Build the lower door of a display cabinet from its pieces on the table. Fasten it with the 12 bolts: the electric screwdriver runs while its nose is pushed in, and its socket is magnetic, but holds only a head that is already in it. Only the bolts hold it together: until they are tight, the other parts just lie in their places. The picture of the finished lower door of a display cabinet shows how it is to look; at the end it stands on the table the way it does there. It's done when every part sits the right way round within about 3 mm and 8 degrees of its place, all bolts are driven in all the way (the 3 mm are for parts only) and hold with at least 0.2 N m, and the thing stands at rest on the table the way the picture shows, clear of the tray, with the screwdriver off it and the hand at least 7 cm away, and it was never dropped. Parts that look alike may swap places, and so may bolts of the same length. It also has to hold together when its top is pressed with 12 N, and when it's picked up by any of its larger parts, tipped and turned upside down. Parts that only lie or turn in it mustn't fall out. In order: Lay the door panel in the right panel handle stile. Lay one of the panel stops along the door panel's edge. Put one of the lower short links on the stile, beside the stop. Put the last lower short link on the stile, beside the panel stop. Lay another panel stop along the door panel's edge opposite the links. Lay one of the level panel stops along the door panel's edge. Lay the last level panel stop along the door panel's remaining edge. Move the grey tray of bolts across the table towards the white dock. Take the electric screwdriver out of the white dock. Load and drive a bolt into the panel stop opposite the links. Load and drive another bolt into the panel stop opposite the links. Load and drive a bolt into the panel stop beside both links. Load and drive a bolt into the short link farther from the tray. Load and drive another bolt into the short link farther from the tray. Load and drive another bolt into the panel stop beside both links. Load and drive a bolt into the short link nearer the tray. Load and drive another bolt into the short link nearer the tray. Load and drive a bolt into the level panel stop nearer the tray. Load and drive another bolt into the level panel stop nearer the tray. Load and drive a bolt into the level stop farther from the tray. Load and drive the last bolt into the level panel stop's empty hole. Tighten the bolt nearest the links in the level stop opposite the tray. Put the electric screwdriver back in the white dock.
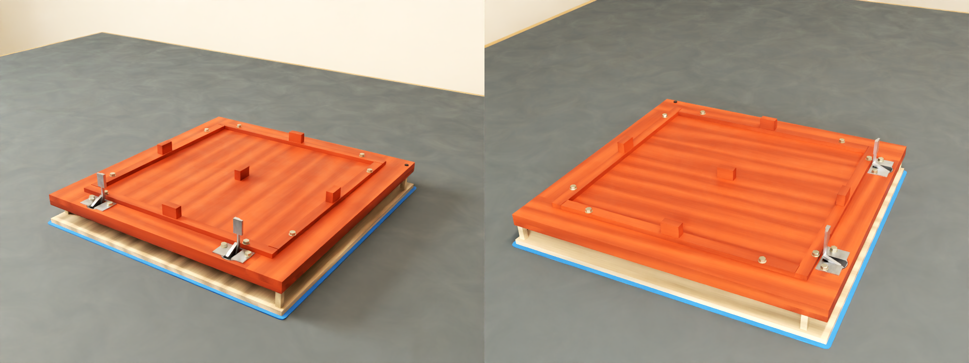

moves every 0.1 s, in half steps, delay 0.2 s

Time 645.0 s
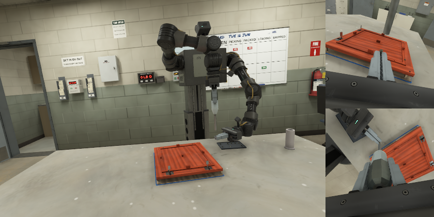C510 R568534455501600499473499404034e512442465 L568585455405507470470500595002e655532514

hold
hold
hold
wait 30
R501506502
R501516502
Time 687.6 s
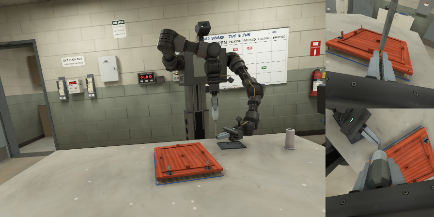C510 R567541454501600500472500404034e511447464 L571585456405508469469496595005e662529513

R427502448 L520504519574486498500
R415508443 L516508519587480496500
R415508438 L515506517591476497500
R417506437e460504510 L515508517596470497500e535462486
R419506437 L518506518596464497500
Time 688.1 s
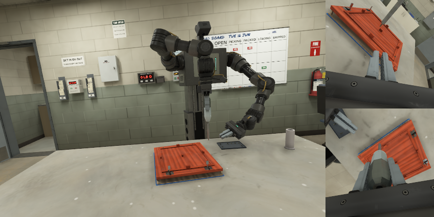C510 R550541442500600500473500404034e498448466 L577586460409529469458443571006e677520510

R419506437 L516506519591458497500
R416506436 L518506518588452494500
R417506437 L516508519585448493500e508478489
R421506436 L518506518585444493500
R423506435 L516506519581438493500
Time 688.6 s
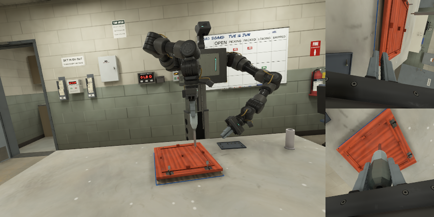C510 R531543427501600500473500404034e492449468 L581588465420553472445416499006e683515508

R421506436 L516506519577434490500
R422510442 L517506521574430489500
R432514450e525540488 L518504518569426487500
R446522461 L516506519565422487500
R467530476 L516506519559418485500e464498484
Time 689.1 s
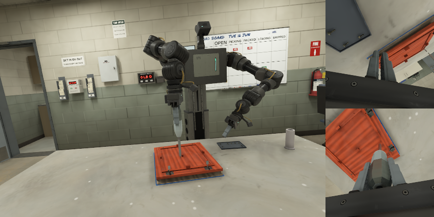C510 R509546409501600500472501404034e495457466 L586589470441578479471455416006e680512506

R482534486 L518506520554416483500
R496530495 L518504520551412480500
R501522502 L518504520546410480500
R501514502 L517502521541408478500e440492482
R501508502 L517504521535408477500e437484479
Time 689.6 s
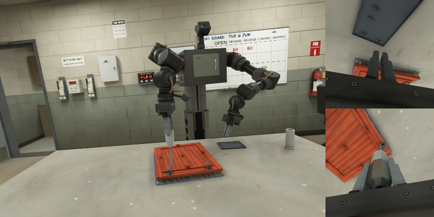C510 R502554404501600500472500404034e500465464 L590591474463592486531498405006e673513503

L516504519528408476500e435468471
L518508518522414476500e439458469
L516514515517426479500e443458474
L512522512514442482500
L507526510508462489500
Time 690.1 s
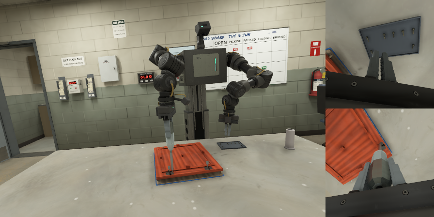C510 R503556404500600500472500404034e500466464 L595592479492600496594506465006e655505496

R501496502 L504526509504478494500
L504522505
L503514501
L500506500500500500500
hold
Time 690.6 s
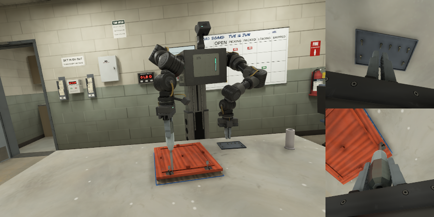C510 R503556404501600500472500404034e500466464 L596598481500600500599500490006e650508497

hold
R501496502
hold
hold
hold
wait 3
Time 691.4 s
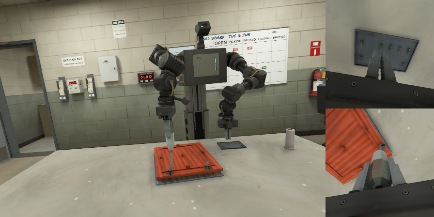C510 R503556404501600500472500404034e500466464 L596599481500600500599500490006e650508497

hold
hold
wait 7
R503498501
R503500501
R501502502
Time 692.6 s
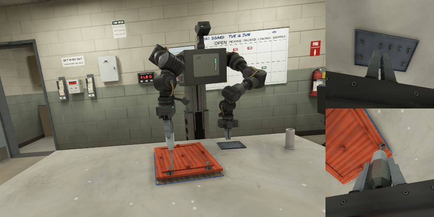C510 R503556404501600500472500404034e500466464 L596599481500600500599500490006e650508497

R499502503
Re500512500
R501496502e500500500
hold
hold
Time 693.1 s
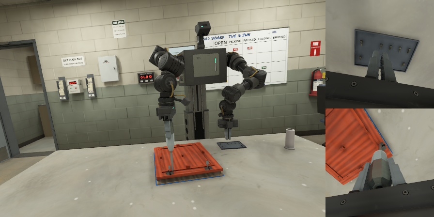C510 R503557404500600500472500404034e500468464 L596599481500600500599500490006e650508497

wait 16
R501498502
R501500502
hold
hold
hold
hold
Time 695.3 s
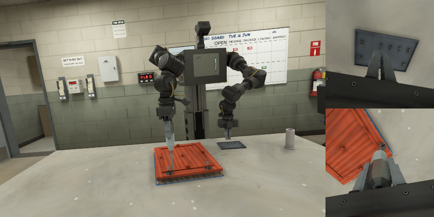C510 R503557404500600500472500404034e500467464 L596599481500600500599500490006e650508497

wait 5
R500500500
hold
R501496502
R501494502
hold
R500494500
hold
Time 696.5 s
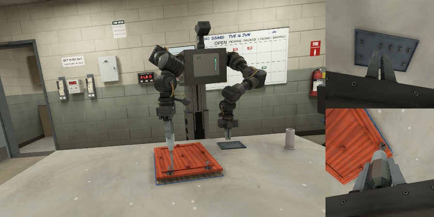C510 R503557404500600500472500404034e500467464 L596599481500600500599500490006e650508497

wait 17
R500496500
R500498500
R501500502
R501502502
hold
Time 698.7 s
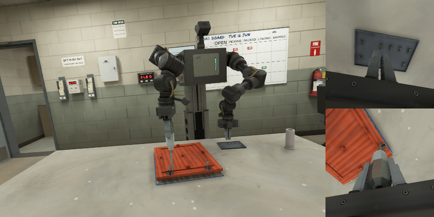C510 R503557404501600500472500404034e500467464 L596599481500600500599500490006e650508497

R500502500
R500502500
hold
R501500502
R501500502
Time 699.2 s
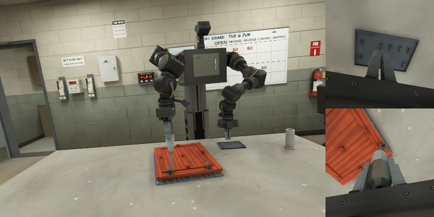C510 R502558404501600500472500404034e501468464 L596599481500600500599500490006e650508497

R501500502
R500500500
R500500500
R500504500
R500506500
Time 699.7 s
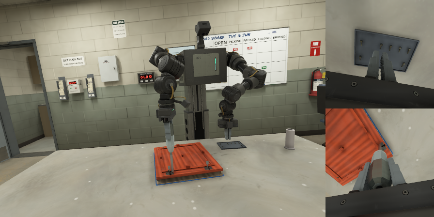C510 R502559404501600500472500404034e501468464 L596599481500600500599500490006e650508497

R500498500
R500496500
hold
hold
hold
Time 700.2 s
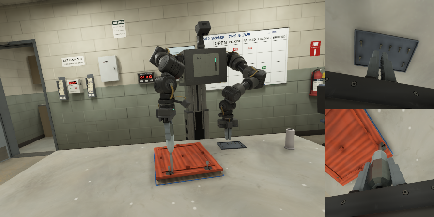C510 R502559404501600500472500404034e501469464 L596599481500600500599500490006e650508497

hold
hold
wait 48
L500504500
R500502500 L500510500
R500504500 L500518500
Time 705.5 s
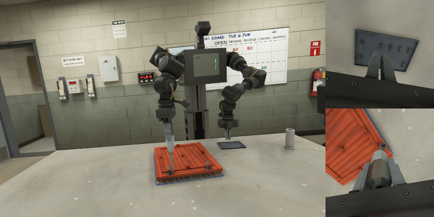C510 R502559404501600500472500404034e501469464 L596599481500600500599500490006e650508497

R500506500 L502528499500498500500
R500508500 L502532499
L501530497500498500500
R500508500 L499522498
L498514501
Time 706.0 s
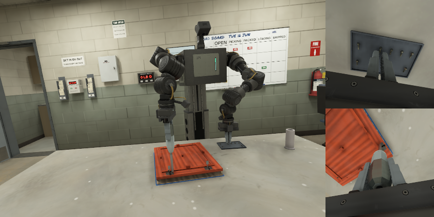C510 R502559404501600500472500404034e501469464 L596606480500600500600500491006e648512499

L500508500
hold
L500500500500500500497
hold
hold
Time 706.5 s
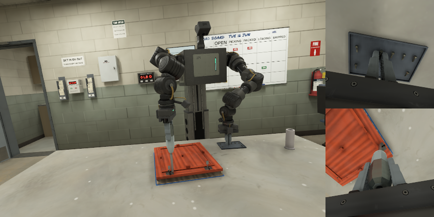C510 R502559404500600500472500404034e501469464 L596608481500600500600500491006e648513500

hold
hold
R500508500
L499498498
L501490497
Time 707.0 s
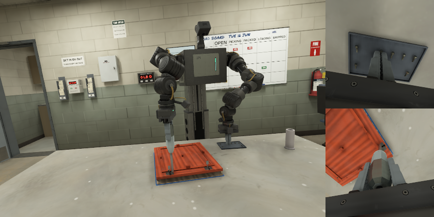C510 R502560404501600500472500404034e501469464 L596608481500600500600500491002e648513500

L501480497498502501500
L498470496499506503500
R500508500 L494466496498516505500
L492466493495532509500
L488470488489550514500
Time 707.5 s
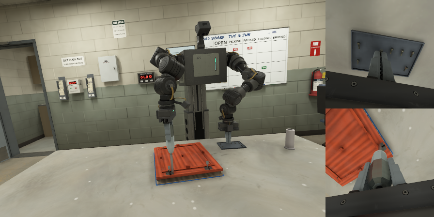C510 R503560404500600500472500404034e501470464 L596602480498600499599502486002e650510498

L483478484485570520500e544474490
L478486482480584523500
L476490478474592524500
R501508502 L474494479467592524500e546484498
L474492479462592522500
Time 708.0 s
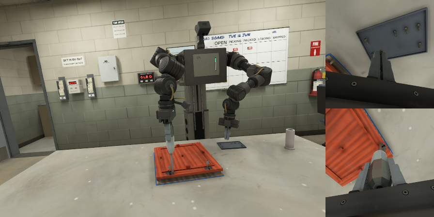C510 R502560404501600500472500404034e501470464 L592597477481598492576510436002e658505497

L474492479457590521500
L476492478451588519500
L477492480446586517500e528492502
L475490481441584517500
L474490479436580515500
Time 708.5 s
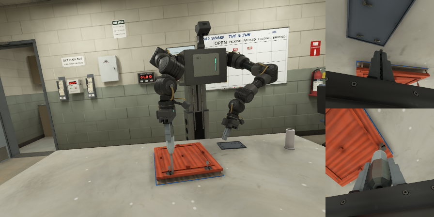C510 R503560404500600500472500404034e501470464 L585595471452586483498479402002e670502497

L476490478431576513500
R500506500 L476488478426572513500e512520512
L476488478423568510500e514534520
L479488479420564509500
L479488479416560509500e505544524
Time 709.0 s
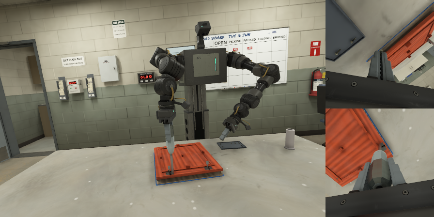C510 R503560404500600500472500404034e501470464 L578592466429566476449428452002e673505499

L479488479413554508500e501548526
R500506500 L482490480408548506500
L481488478407542504500e486548527
R500508500 L480488481404538503500
L480488481402532504500
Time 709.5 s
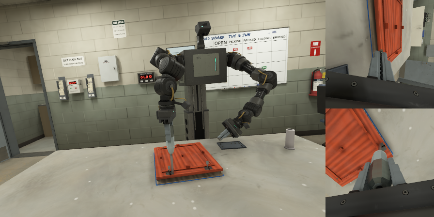C510 R503560404500600500472500404034e501470464 L573588460413541471450424541002e672515505

L479488483402526504500e456552528
L480490485410520503500
R500508500 L485490487424514503500
L490492489439510502500
L494496492459506502500
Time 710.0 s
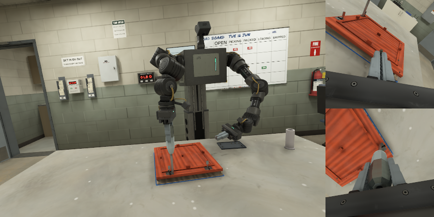C510 R503561404500600500472500404034e501470464 L569585456406514469467481592002e660527511

L495498494476502500500
L496498497
L499500498498500501500
hold
hold
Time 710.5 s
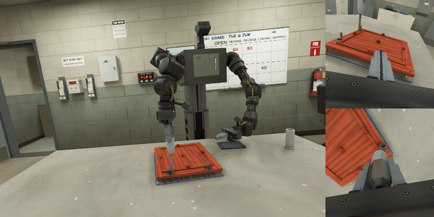C510 R503561404500600500472500404034e501470464 L567584455405507470470501595002e655531514

L500500500
hold
hold
hold
hold
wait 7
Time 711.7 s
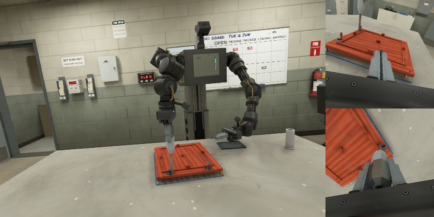C510 R503561404500600500472500404034e501470464 L568584455405507470470501595002e655532514

hold
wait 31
R500504500
R500500500
R500490500
R501476502
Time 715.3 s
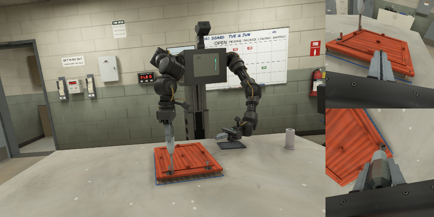C510 R503560404500600500472500404034e501470464 L568584455405507470470500595002e655532514

R501458502
R502442504
R512440512
R526444521
R545458534
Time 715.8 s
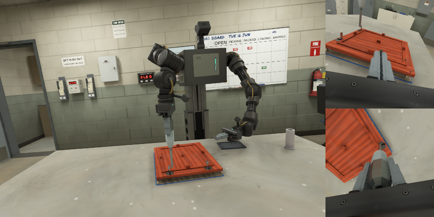C510 R503552405500600500472500404034e499465464 L568585455405507470470500595002e655532514

R565472549
R580478562
R587476567e484476508
R587476567
R584480564e509472500
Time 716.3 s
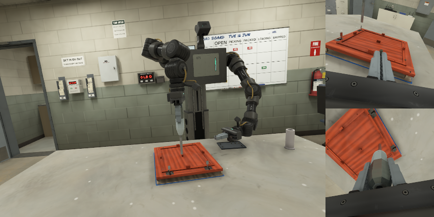C510 R517544416500600499472499404034e490456467 L567585455405507470470500595002e655532514

R583482563e519470498
R584482564 Le507500497
R586480565e532480494
R583480567e541470494
R584480566
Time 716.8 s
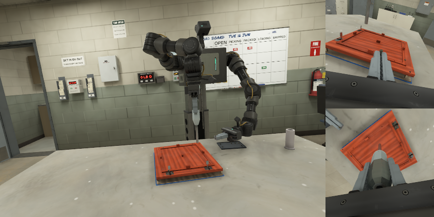C510 R541539434500600499472499404034e494449467 L568585455405507470470500595002e655532515

R584486566e552482493
R583486563
R576484557
R563484548
R546488536
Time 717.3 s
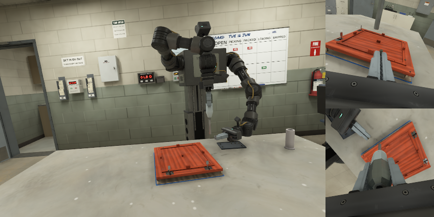C510 R560535449500600499472499404034e504444466 L568585455405507470470500595002e656532514

R525492519
hold
R501498502
hold
hold
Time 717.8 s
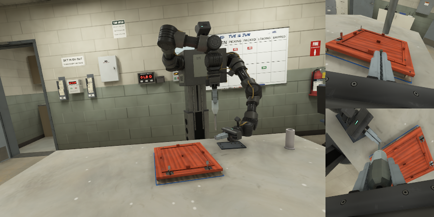C510 R569533455500600500472500404034e512443465 L568585455405507470470500595002e656532514

hold
hold
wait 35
R501500502
R501510502
R501522502e505510496
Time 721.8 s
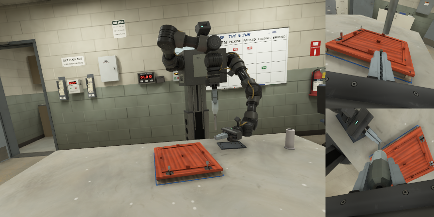C510 R569534455500600500472500404034e512443465 L568585455405507470470500595002e656532514

R500532500
R500532500
R500528500
R500516500 L500498500
R499510503
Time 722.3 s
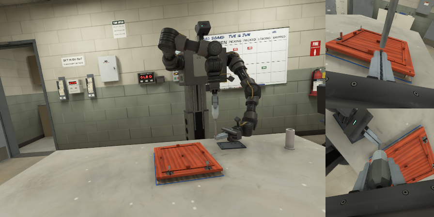C510 R569541455500600500472500404034e513448463 L567585455405507470470500595002e655532515

R499508503
R499510503
R499510503
R499510503
R501506502
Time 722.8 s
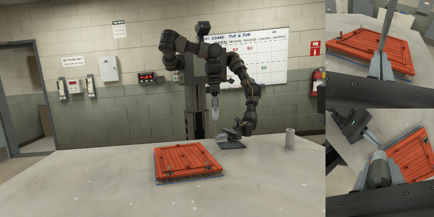C510 R569543455500600499473499404034e514449463 L568585455405508470470500595002e655531515

R500502500 L499494503499500503505
R501498502
R501496502
R501496502 L500496500
hold
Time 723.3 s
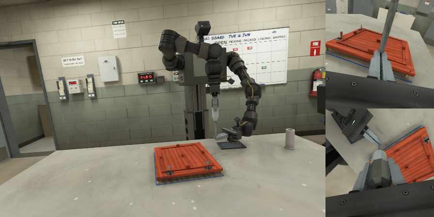C510 R569543455500600500473500404034e513450463 L568585455405508470470500595002e655531514

hold
hold
hold
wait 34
L501498502500500500514
L501498502500500500507
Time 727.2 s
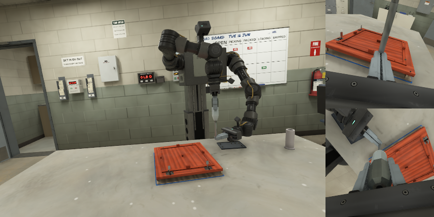C510 R569543455500600500473500404034e513449463 L568585455405507470470500595002e655531514

hold
L501500502501500502495
hold
L498500501500500500497
L500500500
